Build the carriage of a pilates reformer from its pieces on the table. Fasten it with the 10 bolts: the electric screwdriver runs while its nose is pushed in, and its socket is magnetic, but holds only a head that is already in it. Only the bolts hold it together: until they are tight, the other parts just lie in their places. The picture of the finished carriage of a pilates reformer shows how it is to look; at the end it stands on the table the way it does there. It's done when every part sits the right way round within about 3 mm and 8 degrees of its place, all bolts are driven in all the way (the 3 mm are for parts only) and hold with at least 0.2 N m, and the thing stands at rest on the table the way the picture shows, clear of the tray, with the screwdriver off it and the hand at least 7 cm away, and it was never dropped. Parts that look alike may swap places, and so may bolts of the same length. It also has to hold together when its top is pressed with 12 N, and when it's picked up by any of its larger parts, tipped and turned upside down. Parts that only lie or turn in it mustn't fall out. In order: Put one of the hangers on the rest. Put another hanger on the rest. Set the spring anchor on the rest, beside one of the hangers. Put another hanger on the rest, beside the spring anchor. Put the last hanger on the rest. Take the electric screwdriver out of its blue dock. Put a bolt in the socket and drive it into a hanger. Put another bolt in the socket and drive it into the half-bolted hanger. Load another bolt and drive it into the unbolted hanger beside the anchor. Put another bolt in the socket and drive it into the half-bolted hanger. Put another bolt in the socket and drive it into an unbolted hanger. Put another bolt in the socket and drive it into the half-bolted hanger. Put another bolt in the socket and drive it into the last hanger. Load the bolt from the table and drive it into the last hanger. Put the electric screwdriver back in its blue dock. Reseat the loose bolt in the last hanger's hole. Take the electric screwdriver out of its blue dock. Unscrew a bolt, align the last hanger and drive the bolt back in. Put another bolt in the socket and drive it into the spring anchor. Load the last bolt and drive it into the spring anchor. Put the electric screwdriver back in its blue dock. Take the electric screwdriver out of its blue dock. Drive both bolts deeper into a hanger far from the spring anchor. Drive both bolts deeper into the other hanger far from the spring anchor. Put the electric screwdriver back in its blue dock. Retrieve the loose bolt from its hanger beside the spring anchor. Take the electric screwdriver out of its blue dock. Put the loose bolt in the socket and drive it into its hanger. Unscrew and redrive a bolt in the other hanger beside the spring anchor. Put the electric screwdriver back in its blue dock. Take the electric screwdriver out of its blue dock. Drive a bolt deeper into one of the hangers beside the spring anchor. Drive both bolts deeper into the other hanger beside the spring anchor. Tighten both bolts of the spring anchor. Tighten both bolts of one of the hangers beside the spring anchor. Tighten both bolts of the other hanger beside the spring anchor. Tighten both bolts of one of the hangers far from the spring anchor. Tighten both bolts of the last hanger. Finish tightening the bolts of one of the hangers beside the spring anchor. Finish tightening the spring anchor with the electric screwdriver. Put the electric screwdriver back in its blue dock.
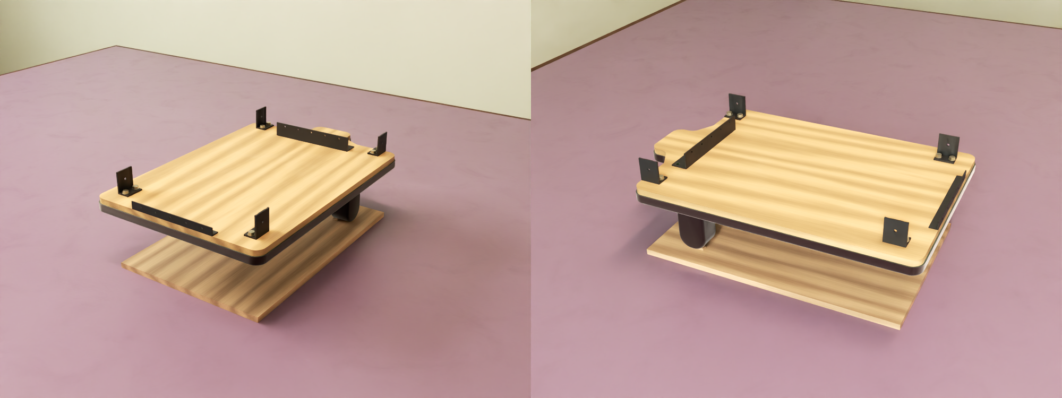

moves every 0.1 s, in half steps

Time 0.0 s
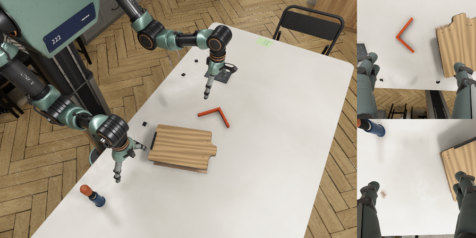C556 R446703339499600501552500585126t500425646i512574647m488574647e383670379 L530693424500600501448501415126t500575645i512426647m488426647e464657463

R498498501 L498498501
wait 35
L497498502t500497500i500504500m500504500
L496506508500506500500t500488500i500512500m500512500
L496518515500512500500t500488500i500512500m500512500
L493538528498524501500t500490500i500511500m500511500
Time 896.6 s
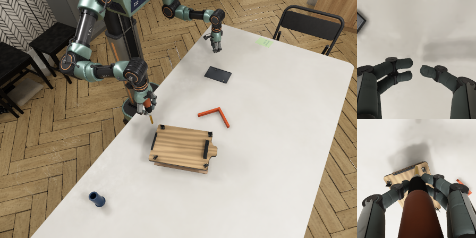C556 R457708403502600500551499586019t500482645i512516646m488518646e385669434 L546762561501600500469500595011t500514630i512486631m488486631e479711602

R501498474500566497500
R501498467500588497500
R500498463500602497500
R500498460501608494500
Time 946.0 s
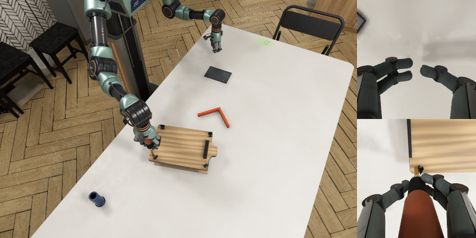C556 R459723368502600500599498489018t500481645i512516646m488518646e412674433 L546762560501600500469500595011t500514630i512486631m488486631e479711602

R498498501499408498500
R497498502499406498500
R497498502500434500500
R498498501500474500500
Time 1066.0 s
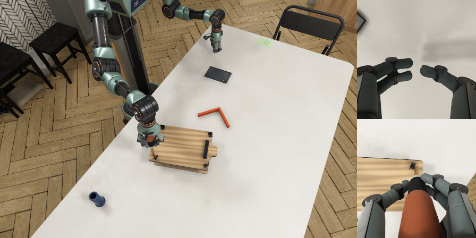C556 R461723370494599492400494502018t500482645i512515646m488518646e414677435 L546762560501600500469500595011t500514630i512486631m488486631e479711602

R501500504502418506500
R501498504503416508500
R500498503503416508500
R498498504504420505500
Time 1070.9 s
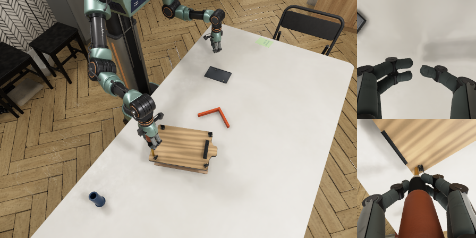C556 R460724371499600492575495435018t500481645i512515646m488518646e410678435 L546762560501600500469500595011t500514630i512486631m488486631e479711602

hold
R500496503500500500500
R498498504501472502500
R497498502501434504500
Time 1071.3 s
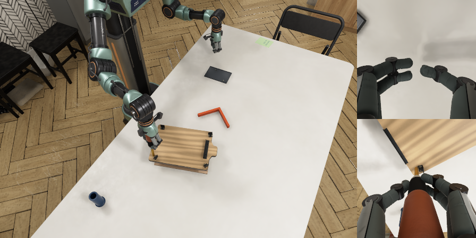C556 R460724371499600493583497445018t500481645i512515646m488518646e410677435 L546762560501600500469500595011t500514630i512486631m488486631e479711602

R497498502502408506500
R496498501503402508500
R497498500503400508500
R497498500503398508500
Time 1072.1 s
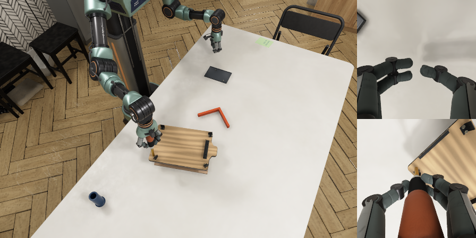C556 R460724370498600496577504564018t500481645i512515646m488518646e411676435 L546762561501600500469500595011t500514630i512486631m488486631e479711602

hold
hold
hold
R500498503500496500500
R500498503500474503500
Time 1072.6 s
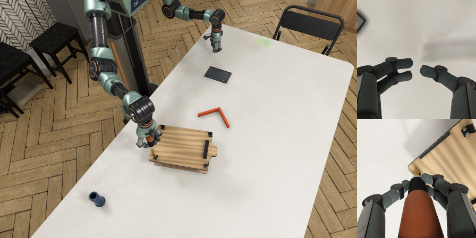C556 R459724370498600496575504566018t500482645i512515646m488518646e411676435 L546762561501600500469500595011t500514630i512486631m488486631e479711602

R498496501501448504500
R500496500502432506500
R500496500502430506500
R500496500502430506500t500531484
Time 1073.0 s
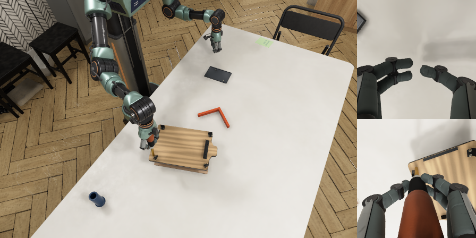C556 R460724370496600496542505591018t500482645i512515646m488518646e413676435 L546762560501600500469500595011t500514630i512486631m488486631e479711602

R498496501504430505500
R498496501502430503500
R501496502501436504500
R500496503500458503500
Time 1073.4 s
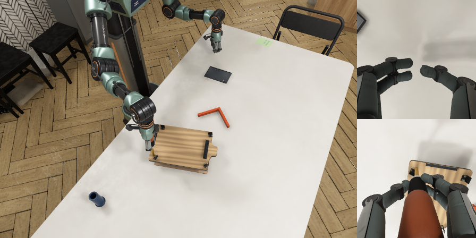C556 R460724370495600496494504600018t500482645i512515646m488518646e414676435 L546762560501600500469500595011t500514630i512486631m488486631e479711602

R500496503
R498496501500496500500
hold
hold
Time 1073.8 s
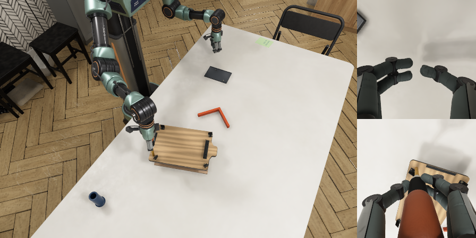C556 R460724370495600496486503599018t500482645i512515646m488518646e414676435 L546762560501600500469500595011t500514630i512486631m488486631e479711602

R500496503
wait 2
R500496503500504500500
R498494504499510498500
R498494504499512498500
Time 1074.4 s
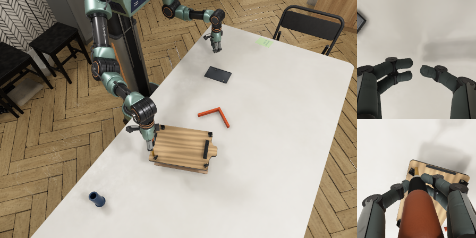C556 R460724370495600496489503599018t500481645i512515646m488518646e414676435 L546762560501600500469500595011t500514630i512486631m488486631e479711602

R498494504498502501500
R500492503498496501500
R500492503500502500500
R498492504499510498500
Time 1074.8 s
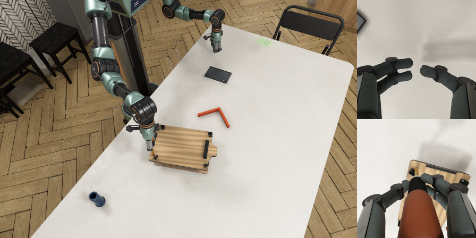C556 R460723370494600496491504600018t500481645i512515646m488518646e414676435 L546762560501600500469500595011t500514630i512486631m488486631e479711602

R498490504499504498500
R500490503500494500500
R500490503500498500500
hold
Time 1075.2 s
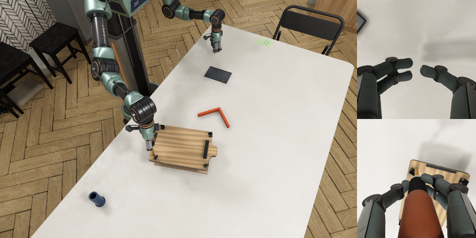C556 R460723369495600496492504600018t500481645i512515646m488518646e414676434 L546762560501600500469500595011t500514630i512486631m488486631e479711602

R498494504
R498494504500498500500
hold
hold
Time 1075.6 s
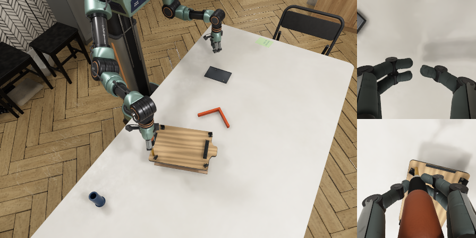C556 R460723370495600496492504600018t500481645i512515646m488518646e413676434 L546762560501600500469500595011t500514630i512486631m488486631e479711602

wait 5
R500494503
R500492503
hold
R500492503
R500492503
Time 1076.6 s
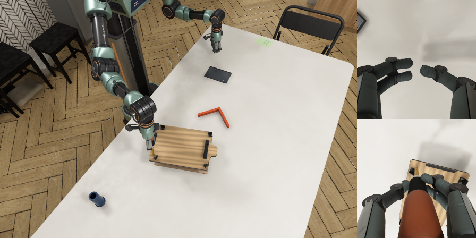C556 R460722370495600496492504600018t500481645i512515646m488518646e414676434 L546762560501600500469500595011t500514630i512486631m488486631e479711602

hold
R498494504
hold
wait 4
R498496504499522498500
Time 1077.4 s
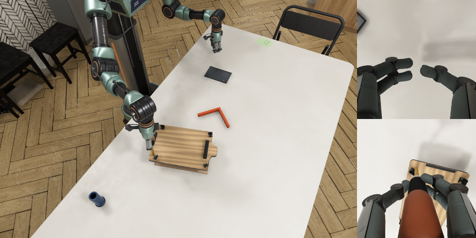C556 R460722370495600496493504600018t500481645i512515646m488518646e414676434 L546762560501600500469500595011t500514630i512486631m488486631e479711602

R498494504496562495500
R499494506495594494500
R498494507497604492500
R499496508497606492500
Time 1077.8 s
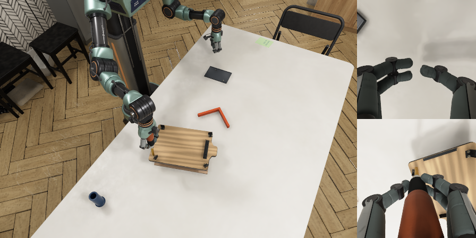C556 R459722370497600496553505584018t500481645i512515646m488518646e412676434 L546762560501600500469500595011t500514630i512486631m488486631e479711602

R498496507497606492500
R500496507497606492500
R502494506497606492500
R502494506497606492500
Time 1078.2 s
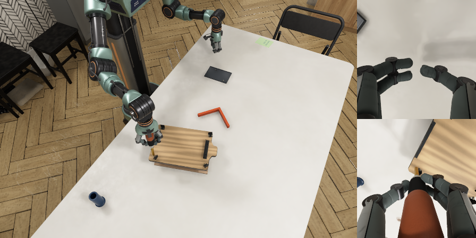C556 R460722371498600495597503526018t500481645i512515646m488518646e411676434 L546762560501600500469500595011t500514630i512486631m488486631e479711602

R500494507495606494500
R499496506494608492500
R501496504496606491500
R500494503497604492500
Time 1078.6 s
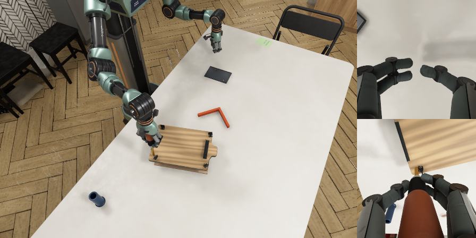C556 R460722371500600493588497453018t500481645i512515646m488518646e409677435 L546762560501600500469500595011t500514630i512486631m488486631e479711602

R501494502497606492500
R502494503497604492500
R502496503497604492500
R502494503495604494500
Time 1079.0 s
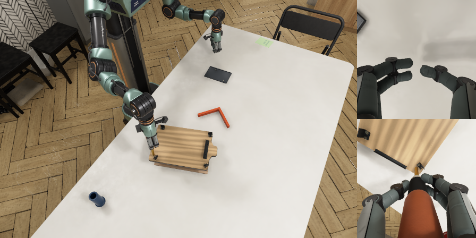C556 R461722371498600491533492406018t500481645i512515646m488518646e410677435 L546762560501600500469500595011t500514630i512486631m488486631e479711602

R501494502495606494500
R501494502494604492500
R501496502496606491500
R501496502496606491500
